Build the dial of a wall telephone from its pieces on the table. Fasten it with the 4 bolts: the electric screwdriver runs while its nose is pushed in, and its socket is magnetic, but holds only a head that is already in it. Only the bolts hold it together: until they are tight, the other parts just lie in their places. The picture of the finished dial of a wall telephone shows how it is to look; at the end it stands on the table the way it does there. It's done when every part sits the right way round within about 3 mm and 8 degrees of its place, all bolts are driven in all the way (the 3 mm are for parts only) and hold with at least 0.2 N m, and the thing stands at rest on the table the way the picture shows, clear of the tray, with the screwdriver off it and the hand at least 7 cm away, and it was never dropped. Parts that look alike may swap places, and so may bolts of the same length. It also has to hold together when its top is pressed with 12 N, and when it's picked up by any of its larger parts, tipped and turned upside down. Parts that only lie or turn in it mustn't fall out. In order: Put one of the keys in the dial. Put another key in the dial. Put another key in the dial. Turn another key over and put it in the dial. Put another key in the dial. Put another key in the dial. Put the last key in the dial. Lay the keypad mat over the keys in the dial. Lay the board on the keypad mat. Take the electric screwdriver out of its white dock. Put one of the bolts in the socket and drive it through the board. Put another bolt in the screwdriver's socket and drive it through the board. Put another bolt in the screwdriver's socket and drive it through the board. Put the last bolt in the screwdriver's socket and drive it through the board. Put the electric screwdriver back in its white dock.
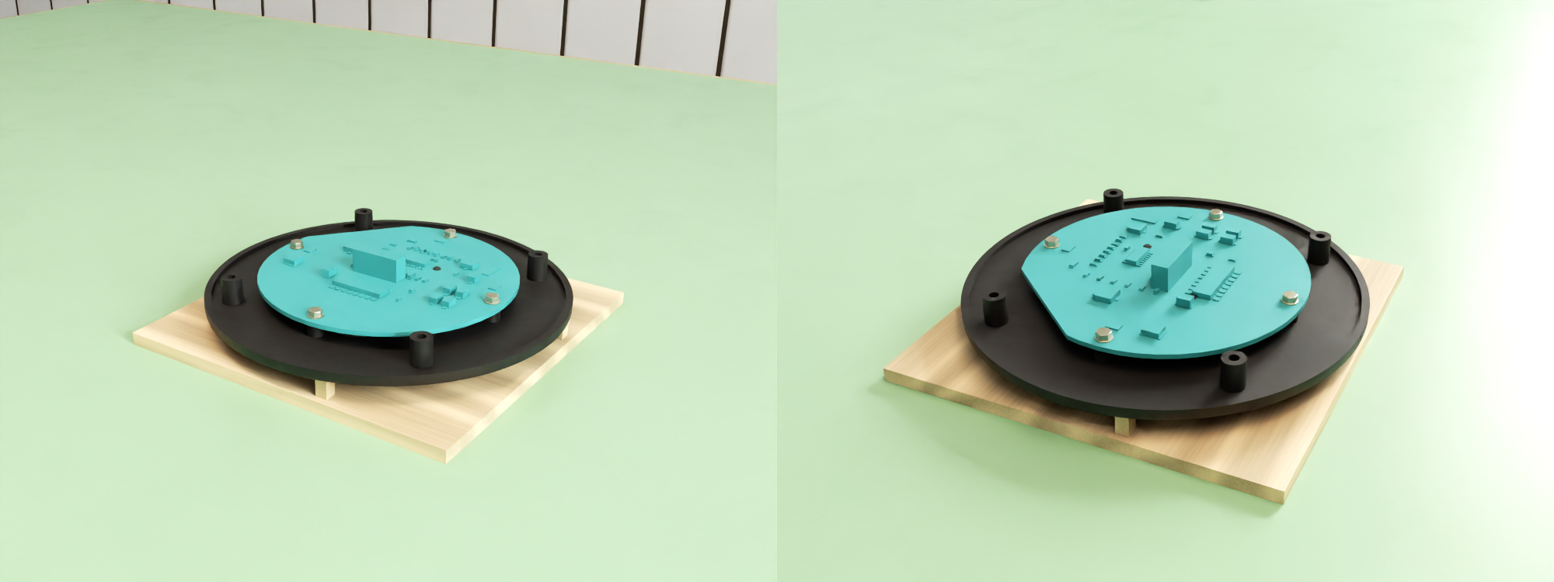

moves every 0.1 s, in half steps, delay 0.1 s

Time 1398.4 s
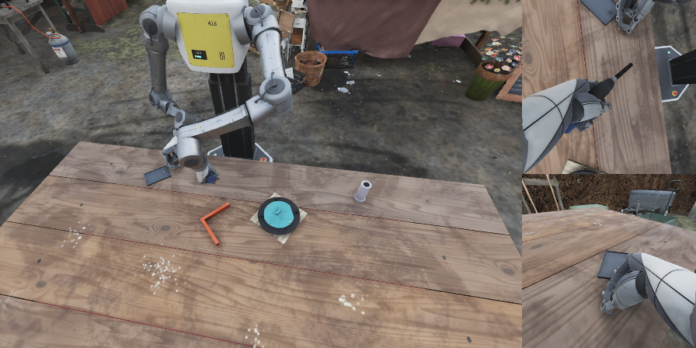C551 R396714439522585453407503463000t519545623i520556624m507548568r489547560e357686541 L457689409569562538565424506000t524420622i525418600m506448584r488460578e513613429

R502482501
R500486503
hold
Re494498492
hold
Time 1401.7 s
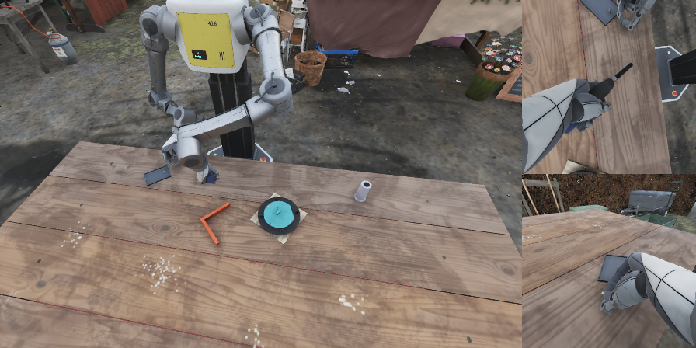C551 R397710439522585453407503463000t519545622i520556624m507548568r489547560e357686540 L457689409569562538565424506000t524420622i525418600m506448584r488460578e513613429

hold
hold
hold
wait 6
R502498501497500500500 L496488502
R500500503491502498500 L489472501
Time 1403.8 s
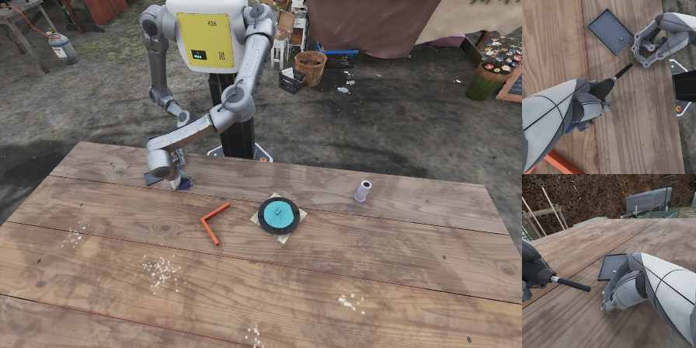C551 R397714439525571434406501466000t519545622i520556624m507548568r489547560e356685549 L427702410567561541566425505000t524420622i525418600m506448584r488460578e480622433

hold
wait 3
L502496501
hold
hold
hold
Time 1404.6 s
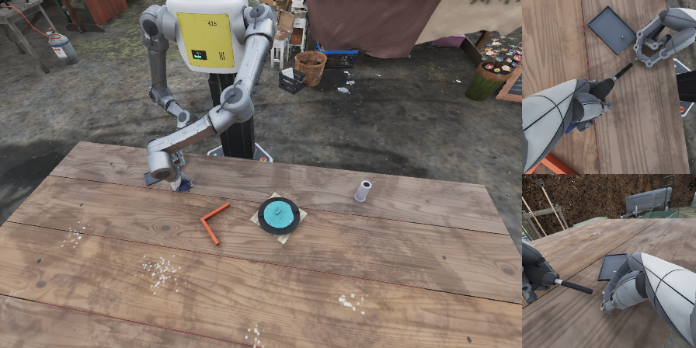C551 R397713439525571434406501466000t519545622i520556624m507548568r489547560e355685549 L427704410567562541566425505000t524420622i525418600m506448584r488460578e479623434

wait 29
Ri501496499
hold
hold
hold
Rt501505498i501494496
hold
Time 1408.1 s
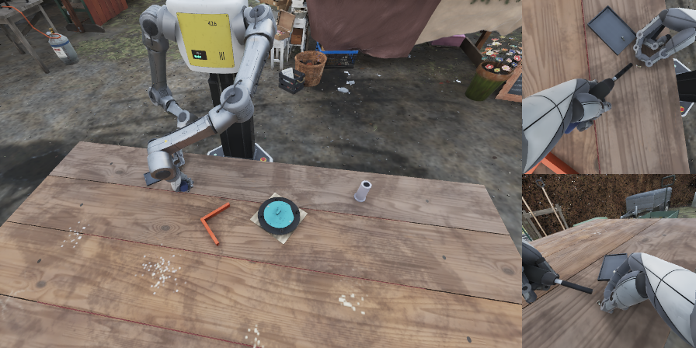C551 R397713439525571434406501466000t519546622i520556624m507548568r489547560e355685549 L427704410567562541566425505000t524420622i525418600m506448584r488460578e479623434

hold
Rt500505498
Rt500505498
Rt500505498
Rt500505498
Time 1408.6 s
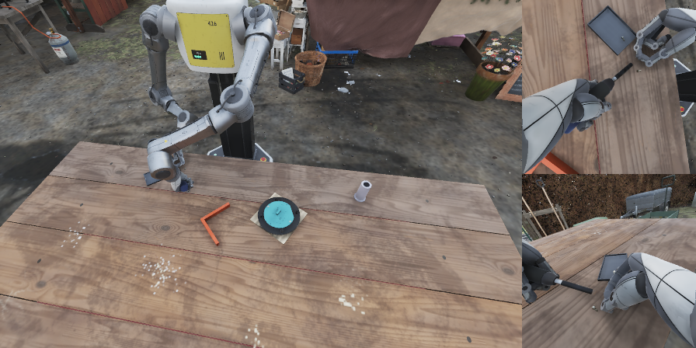C551 R397713439525571434406501466000t519546622i520556623m507548568r489547560e355685549 L427704410567562541566425505000t524420622i525418600m506448584r488460578e479623434

Rt500505498
Rt500505498
Rt500505498
Rt500505498
Rt500505498
Rt500505498
Rt500505498
Rt500505498
Rt500505498
Rt500505498
Rt500505498 L496498510
Rt500505498 L489498522499500502500
Rt500505498 L487498523
Rt500505498 L492498515
Rt500505498 L496500510
Rt500505498
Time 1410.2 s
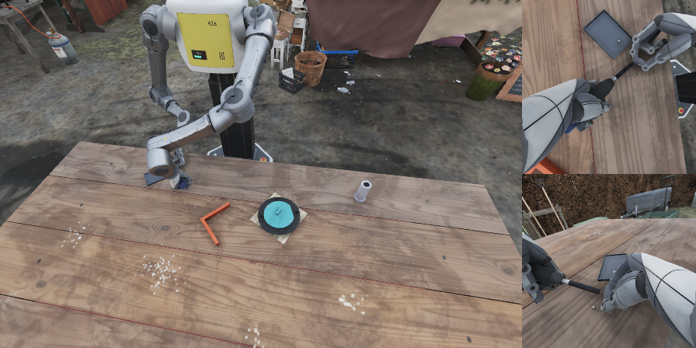C551 R397713439525571434406501466000t519546622i520556623m507548568r489547560e355685549 L425704413567563540566425506000t524420622i525418600m506448584r488460578e479623434

Rt500505498 L499498504
Rt500505498
Rt500505498
Rt500505498
Rt500505498
Rt500505498
Rt500505498
Rt500505498
Rt500505498
Rt500505498
Rt500505498
Rt501508497i501492496
Rt501509497
Rt501509496i502491495
Rt501509496i502491495
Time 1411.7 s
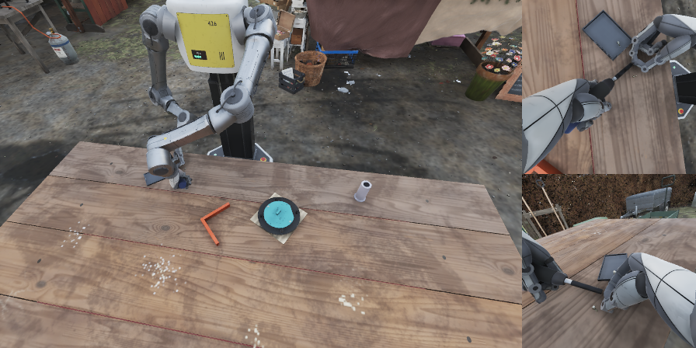C551 R397713439525571434406501466000t519547622i520556623m507548568r489547560e355685549 L424704414567563540566425506000t524420622i525418600m506448584r488460578e479624434

Rt500508497i501492496
Rt501508497i500492496r500499500
Rt501508497
Rt500507497i501493496m500500501r500499501
Rt500506497
Rt500507497m500500502r500500501
Rt501508497
Rt501508497i502492496m500500501
Rt501508497 L500498506
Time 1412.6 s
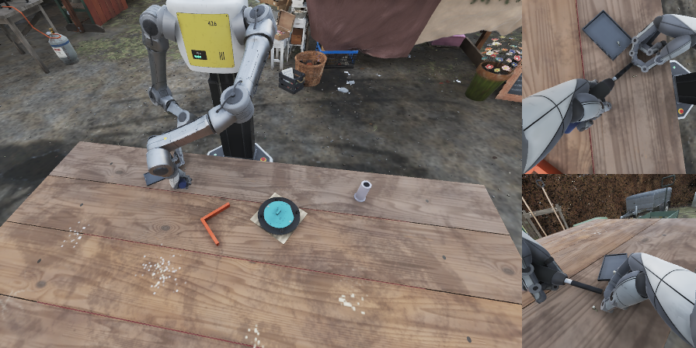C551 R397713439525571434406501466000t519547622i520555623m507548569r489546561e355685549 L424704414567563540566425506000t524420622i525418600m506448584r488460578e479624434

Rt500507497i501493496 L499498507497502500500
Rt500506498i500494497 L498496509496502499500
Rm500500501r500500501 L494492510494502498500
Ri501493496 L492492512495504496500
Rt500506498i501494497 L491494513495504496500
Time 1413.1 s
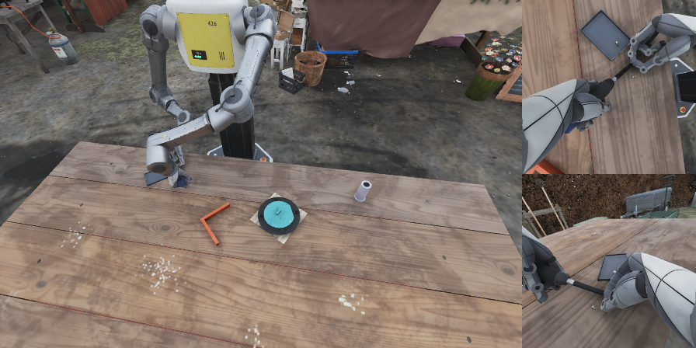C551 R397714439525571435406501466000t519547622i520556624m507548569r489546562e355685549 L423704415568562538565425507000t524420622i525418600m506448584r488460578e478623434

Rt500506498 L491496511495504496500
Rm500500501r500499501 L495496506496504499500
Rt500505498 L500494503r500499494
Rt500505498 L504492498
Rt500505498m500500501r500500501 L504492495i500505498
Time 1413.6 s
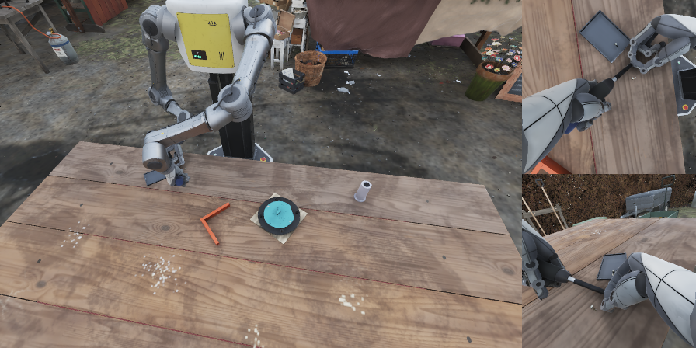C551 R396714439525572435406501466000t519547622i520556624m507548570r489545563e355685549 L422703415570562535564423508000t524420622i525418600m506448583r488460578e477622434

L502492494498504499500
Rm500500501 L501490496497504497500
Rm500500501 L500488497495504496500
L499490502
L499496507
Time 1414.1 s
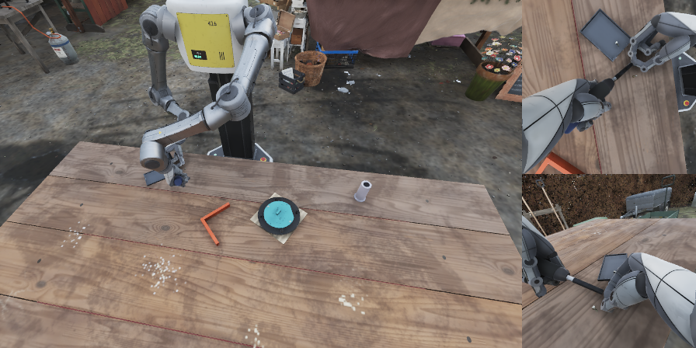C551 R397713439525571434406501466000t519547622i520556624m507547571r489545564e355685549 L422701414573561532562422508000t524420622i525418600m506448583r488460578e475621434

L499500510
L499502510
L498502511
L497504513
L498502511
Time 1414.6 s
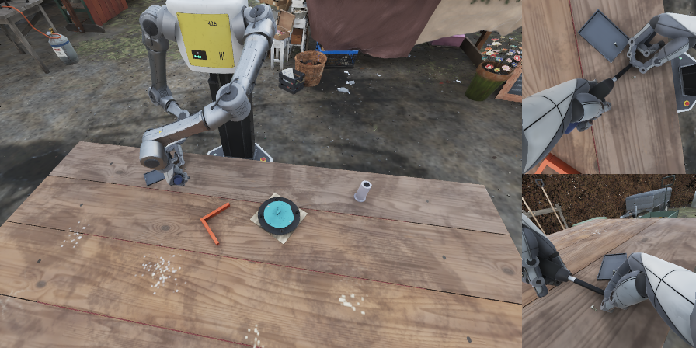C551 R396714439525572435406501466000t519547622i520556624m507547571r489545564e355685549 L421701415573561532562422509000t524420622i525418600m506448583r488461578e475621434

hold
L502498504
L503496500
Rr500500499 L504494498
L505494497
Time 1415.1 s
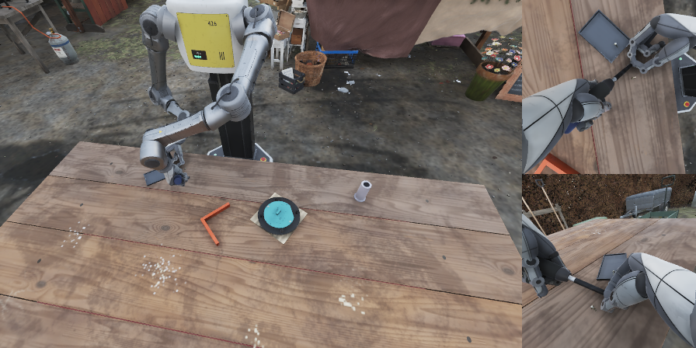C551 R396714439525572435406501466000t519547622i520556624m507547571r489545564e355685549 L421701415572561532562422509000t524420622i525418600m506448583r488461578e476622434

L504494498
hold
hold
L502496501
hold
Li500505498
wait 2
Rt500505498
Rt500504499i501495498r500500501
Rt500503499i501496498m500500501r500500502
Rt500502499i500497498m500500502r500499502
Ri500497498m500500504r500499503
